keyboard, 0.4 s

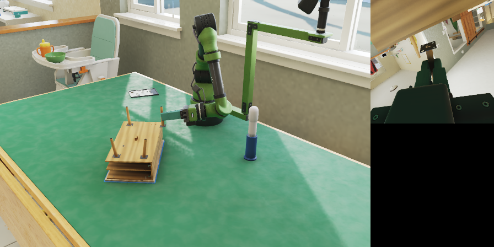R -78 580 1304, -99 14 1, -5 -23 -97, 9. Camera 717, 0 42 91, 100 0 0

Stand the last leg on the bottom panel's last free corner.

> a30 w45 i5 j8 x9
